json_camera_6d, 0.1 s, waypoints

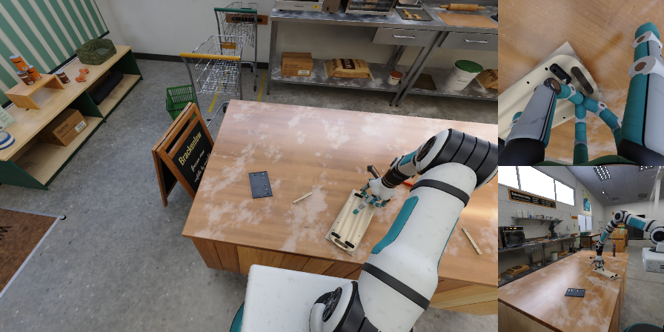R 551 155 991, -4 59 80, 80 50 -33, 1, tips 0 -8 132, 106 -34 135, 6 7 133, -5 6 132, -106 -34 135. Base. Camera 900, 0 -62 -78
{"arm": {"position": [0.551, 0.155, 0.991], "rotation": [0.595, -0.631, 0.498, 0.802, 0.500, -0.326], "gripper": 0.001, "thumb": [0.000, -0.008, 0.132], "index": [0.106, -0.034, 0.135], "middle": [0.006, 0.007, 0.133], "ring": [-0.005, 0.006, 0.132], "little": [-0.106, -0.034, 0.135]}, "base": [0.000, 0.000, 0.000]}

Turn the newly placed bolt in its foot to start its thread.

{"arm": {"position": [0.550, 0.154, 0.991], "rotation": [0.891, -0.341, 0.300, 0.452, 0.730, -0.512], "gripper": 0.000, "thumb": [0.000, -0.008, 0.131], "index": [0.106, -0.034, 0.135], "middle": [0.005, 0.006, 0.132], "ring": [-0.003, 0.005, 0.132], "little": [-0.106, -0.035, 0.135]}, "base": [0.000, 0.001, 0.000]}
